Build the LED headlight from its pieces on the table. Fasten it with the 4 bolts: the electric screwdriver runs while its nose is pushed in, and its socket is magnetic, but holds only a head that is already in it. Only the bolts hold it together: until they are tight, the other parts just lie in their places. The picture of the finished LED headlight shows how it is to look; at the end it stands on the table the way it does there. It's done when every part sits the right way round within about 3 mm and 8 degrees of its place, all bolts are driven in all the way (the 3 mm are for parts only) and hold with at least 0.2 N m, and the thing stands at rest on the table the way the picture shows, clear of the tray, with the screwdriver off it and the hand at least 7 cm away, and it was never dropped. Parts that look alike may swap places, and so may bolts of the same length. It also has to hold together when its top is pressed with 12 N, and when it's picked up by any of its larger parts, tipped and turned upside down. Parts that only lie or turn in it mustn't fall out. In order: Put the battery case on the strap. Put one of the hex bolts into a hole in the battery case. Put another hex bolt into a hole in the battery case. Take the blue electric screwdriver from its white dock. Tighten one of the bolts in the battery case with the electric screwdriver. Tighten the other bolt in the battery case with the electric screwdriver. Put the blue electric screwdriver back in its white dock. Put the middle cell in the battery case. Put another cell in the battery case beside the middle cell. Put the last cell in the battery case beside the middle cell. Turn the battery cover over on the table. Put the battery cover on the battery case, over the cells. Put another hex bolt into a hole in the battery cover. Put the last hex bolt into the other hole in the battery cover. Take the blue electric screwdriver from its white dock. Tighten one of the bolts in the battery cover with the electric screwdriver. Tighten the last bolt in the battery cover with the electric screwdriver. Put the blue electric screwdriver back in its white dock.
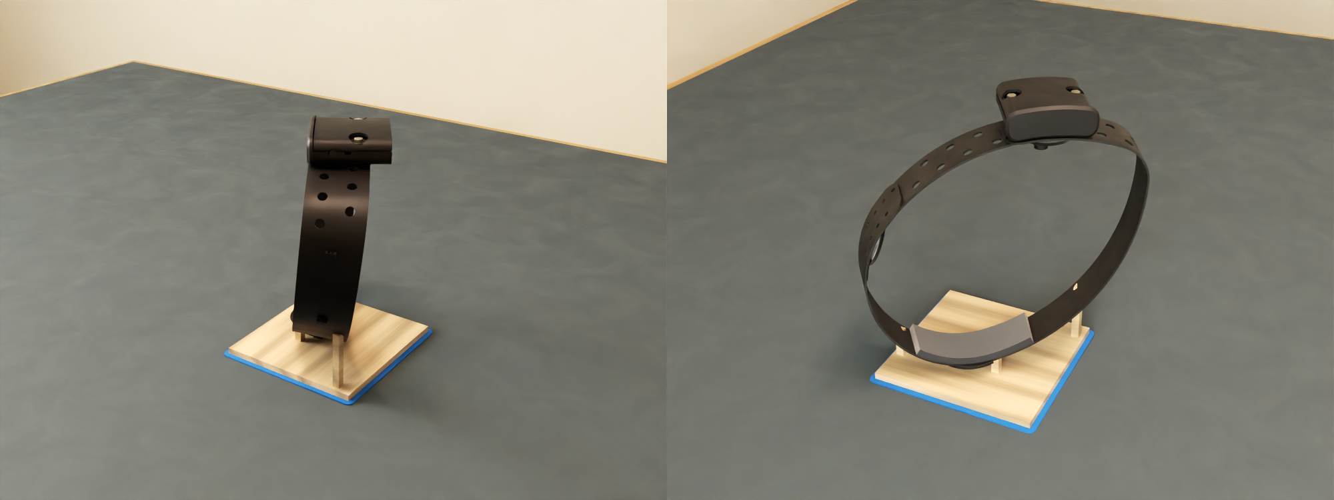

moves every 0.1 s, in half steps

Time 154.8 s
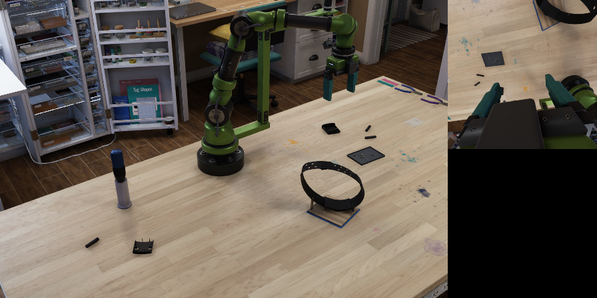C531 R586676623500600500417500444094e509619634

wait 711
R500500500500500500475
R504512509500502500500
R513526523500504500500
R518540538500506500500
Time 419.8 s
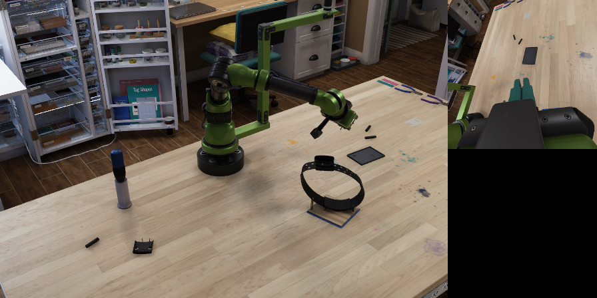C531 R587689599534566567576523439006e494638584

R459464424523478474500
R459474424525476473500
R460490426526474472500
R459506429528474471500
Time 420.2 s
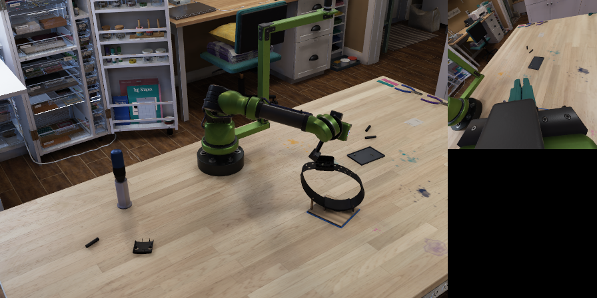C531 R577683581532542585590513459006e490653571

R460520435526478472500
R466528443522480476500
R475530457517484481500
R483528470515488486500
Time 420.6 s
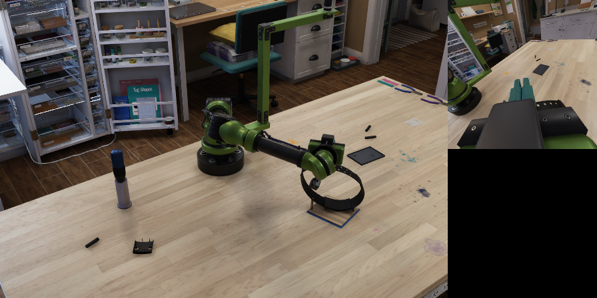C531 R570688569526522594596502473006e493670563

R491518482509492491500
hold
R500502500
hold
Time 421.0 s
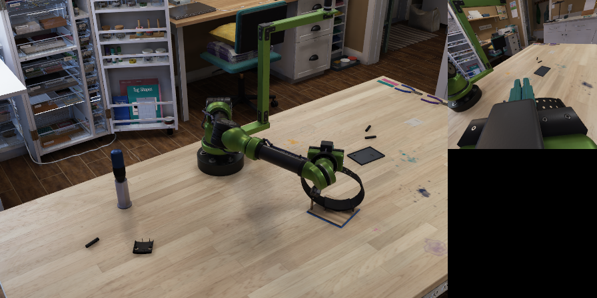C531 R569690568524519595597500475006e495675562

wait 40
R500502500
R500510500
R499518498
R499524498501500502500
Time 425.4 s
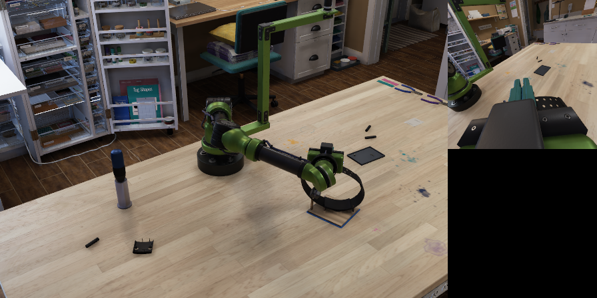C531 R569692568524519595597500475006e495676562

R499524498
R499524498
R499520498501500502500
R500512500
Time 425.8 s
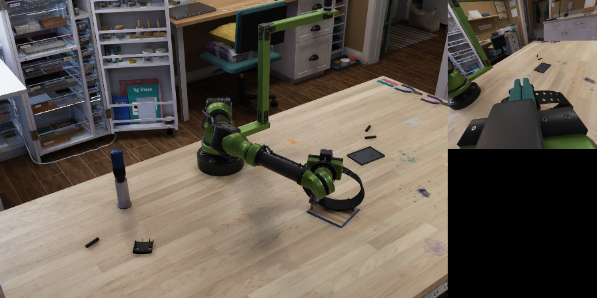C531 R569697567524518595597502475006e495678561

hold
hold
hold
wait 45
R500500500498500501500
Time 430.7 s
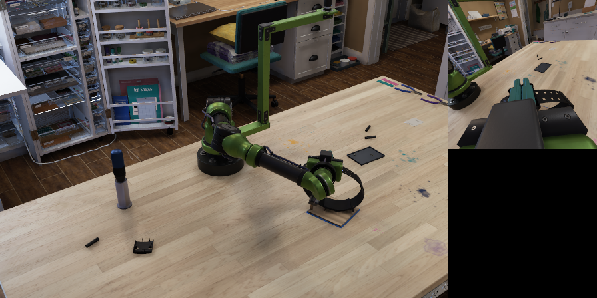C531 R569697568524519595597502475006e495678561

hold
hold
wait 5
R500502500
R500504500
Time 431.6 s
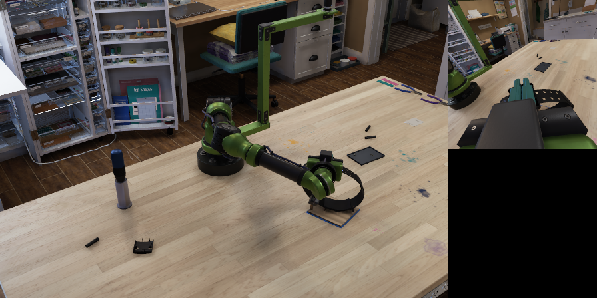C531 R569698568524519595597502475006e495678561

hold
R500502500
R500504500
hold
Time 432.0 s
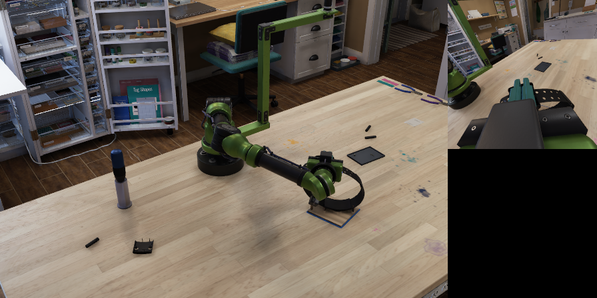C531 R569698568524519595597502475006e495679561

R502504499
hold
hold
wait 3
Re504488503
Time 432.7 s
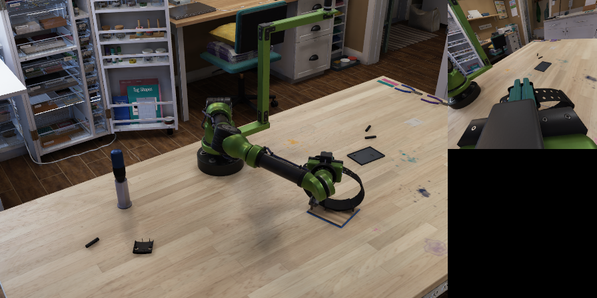C531 R569699568524519595597503475006e495679561

R500502500500500500514
R500502500500500500504
hold
hold
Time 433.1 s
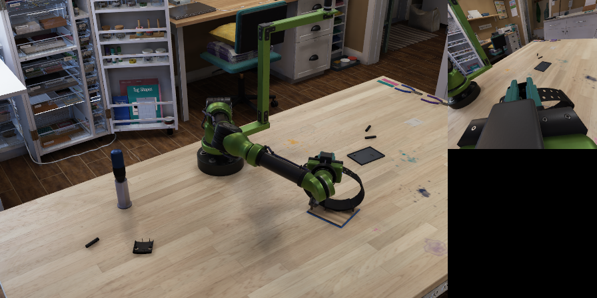C531 R569699568524519595597503475020e495678561

hold
hold
hold
hold
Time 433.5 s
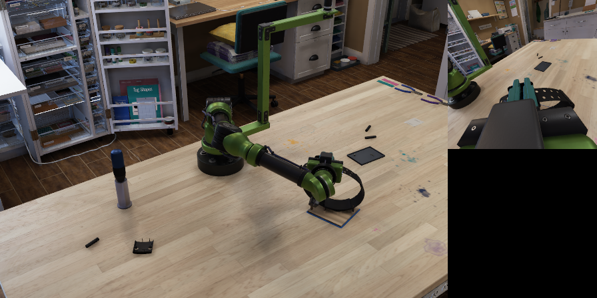C531 R569699568524519595597502475010e495678561

hold
hold
hold
hold
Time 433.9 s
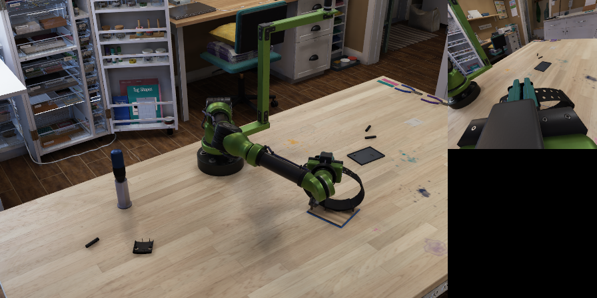C531 R569699568524519595597502475010e495677561

hold
hold
hold
hold
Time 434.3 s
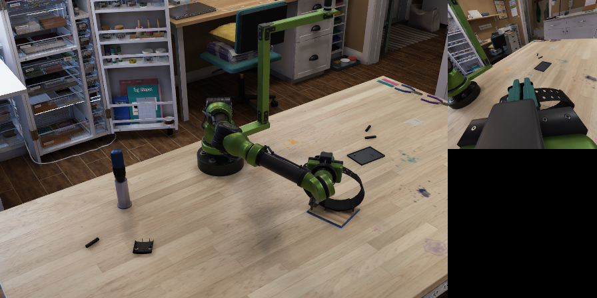C531 R569699568524519595597502475010e495677561

hold
hold
hold
hold
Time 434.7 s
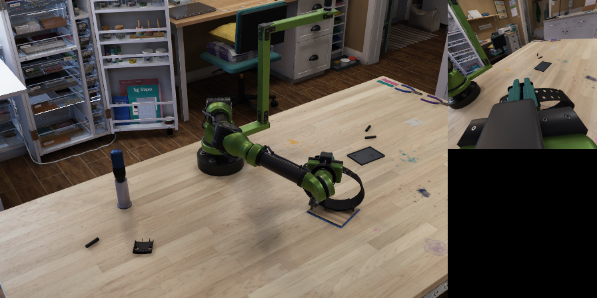C531 R569699568524519595597502475010e495677561

hold
hold
hold
hold
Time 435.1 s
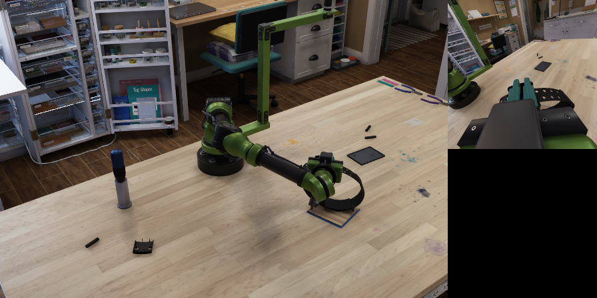C531 R569699568524519595597502475010e495677561

hold
hold
hold
hold
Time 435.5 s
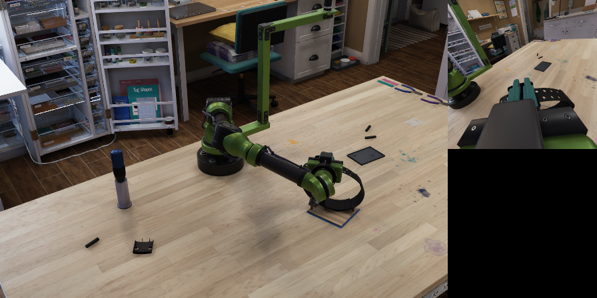C531 R569699568524519595597502475010e495677561

hold
hold
hold
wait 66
R500498500
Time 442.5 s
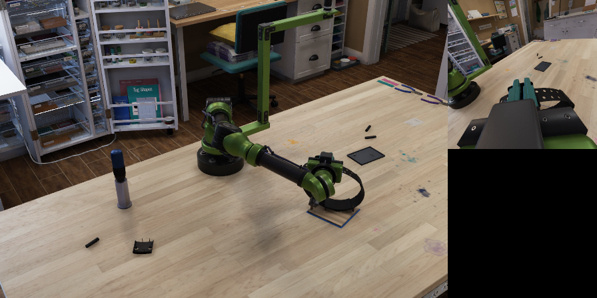C531 R569699568524519595597502475010e495677561

R500488500
R499476498498502501540
R491466491500508504540
R481460485501514511540
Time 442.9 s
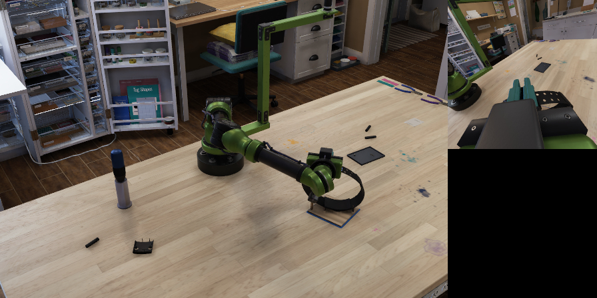C531 R569695567525520595597503474010e494675562

R466458474501524520540
R450458464498532528540
R435458462494540534527
R427460464490542540500
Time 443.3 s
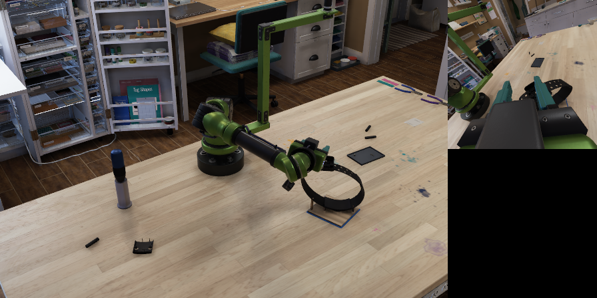C531 R558685560543528586585521451054e480661567

R417464466489542543500
R412468469487540542500e458408574
R408472475485538543500e485404585
R406474481487536542500e507410588
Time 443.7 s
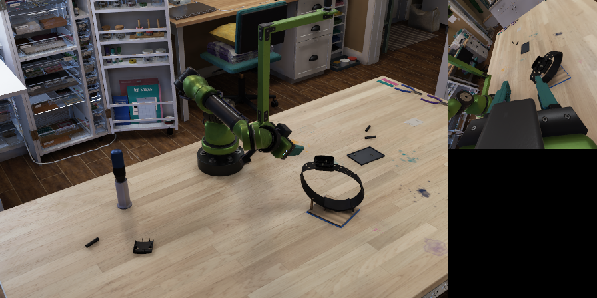C531 R539678553554552566555538426054e471641583

R402476485488534539500e521422585
R397476489488532539500e526436578
R394478491489532536500e527452569
R392482492490532534500e526464559
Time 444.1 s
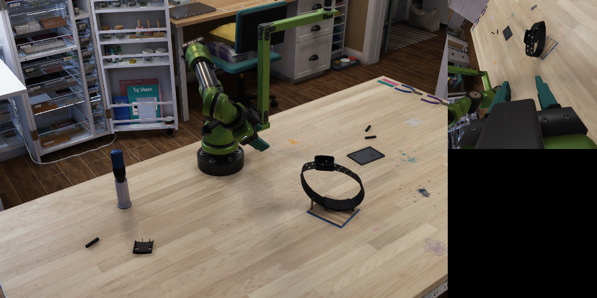C531 R520673551552570549525542413054e475626601

R392488497491530533500e525472548
R394490497491528531500e523480538
R396496501491528528500e517484532
R397502507492526526500
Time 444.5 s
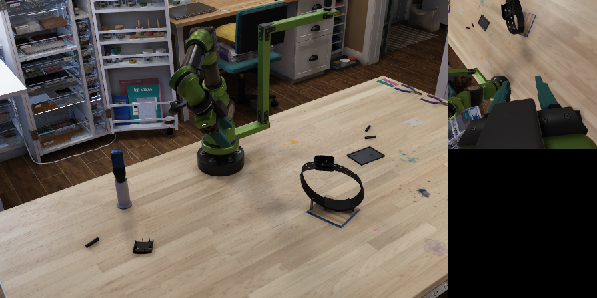C531 R493670550542586530490537407054e480621610

R397506512494526525500e509490524
R395510513495526522500
R398516518494522520500
R396520523493522519500
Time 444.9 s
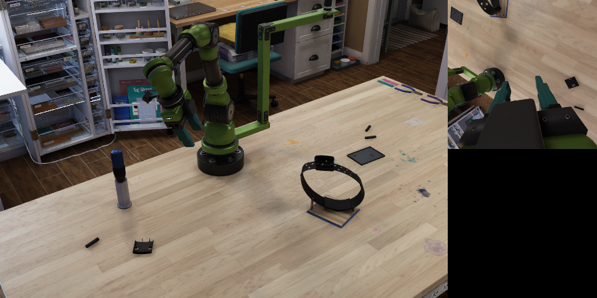C531 R470673553532593518467529410054e480620615

R397520525493520519500e502496514
R398522527493518519500
R403524529494516516500
R404528535494516516500e498498505
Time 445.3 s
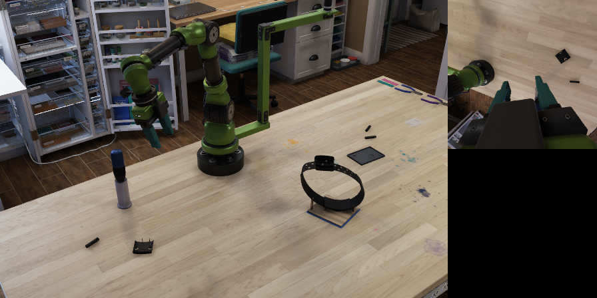C531 R448678559522597510451519415054e480619618

R407530538494514516500
R408532540494512516500
R408534544494512516500e493502499
R413532544494512516500
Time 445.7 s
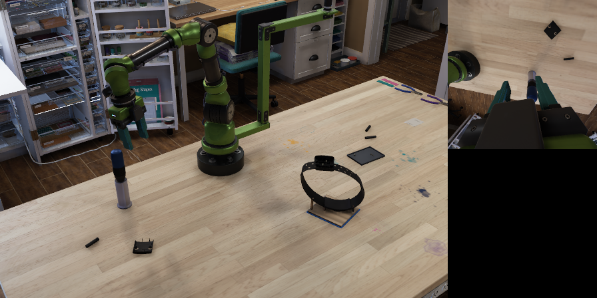C531 R430684567512599504442511419054e478619618

R423530539495510513500e496504491
R433528537497508512500
R448522530498504510500
R459518526499504507500e497504488
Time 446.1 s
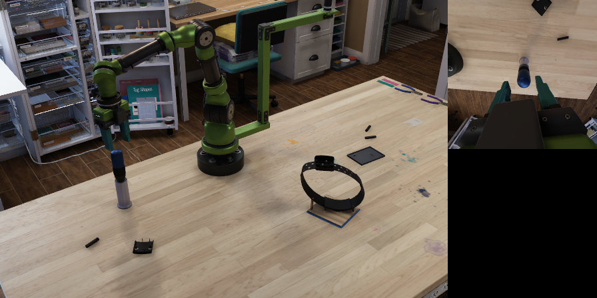C531 R413691576502600500436502423054e477620616

R478512515498502505500
R493504503
hold
hold
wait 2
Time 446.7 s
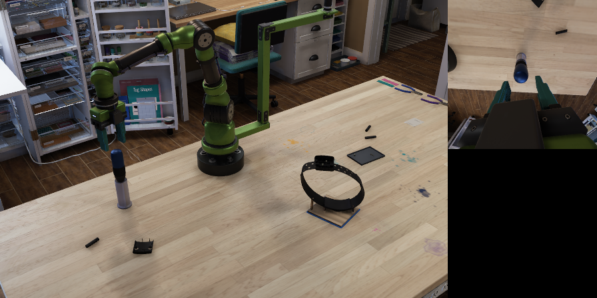C531 R410692578500600500435500424054e477620615

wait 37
R500502500
R503514501
R504528500
R505542497
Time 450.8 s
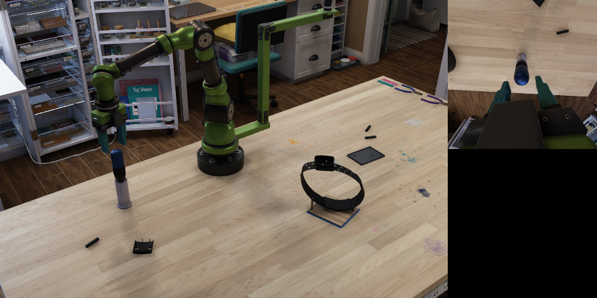C531 R410695578500600500435500424054e477620615

R504554498
R501562502
R501562502
R500556500
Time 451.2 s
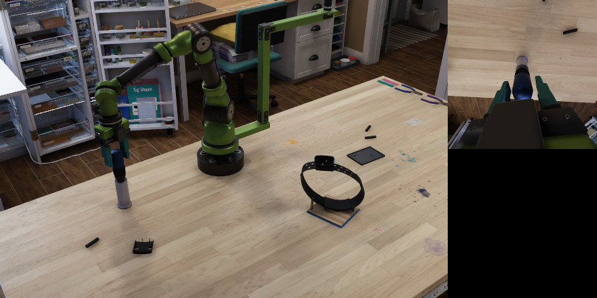C531 R411708578500600500435500424054e475622611

R500546500500500500490
R500534500
R500524500
R500516500
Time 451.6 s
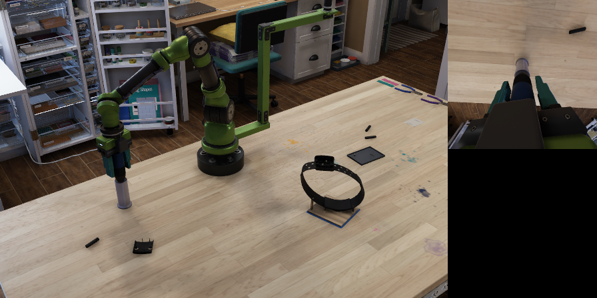C531 R411716578500600500435500424054e473623608

R502510499
R500506500
R500502500
R500500500500500500460
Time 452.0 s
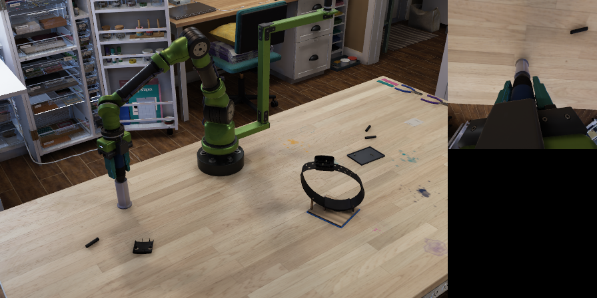C531 R411717578500600500435500424044e473624608

R500500500502500499460
R500500500500500500490
R500500500500500500490
R500500500500500500490
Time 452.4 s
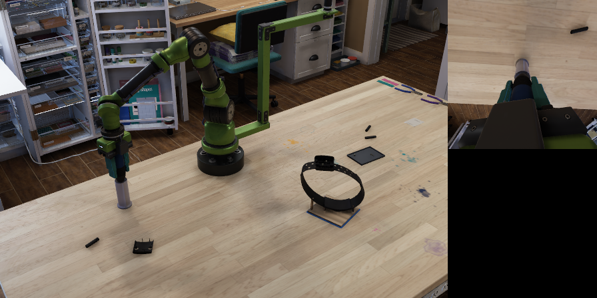C531 R411717578500600500435500424038e473624607

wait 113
R500498500
R500486500
R500472500
R498454501
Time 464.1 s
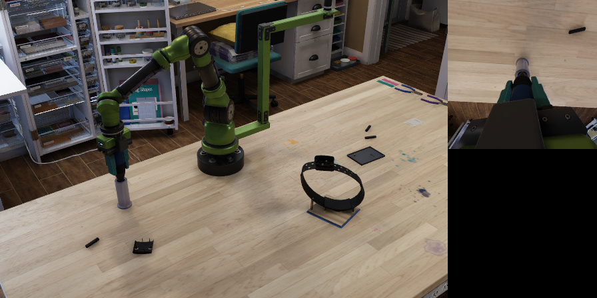C531 R411714578500600500435500424038e474623609

R499444498
R501432497
R505424496500498500500
R512422497497494499500
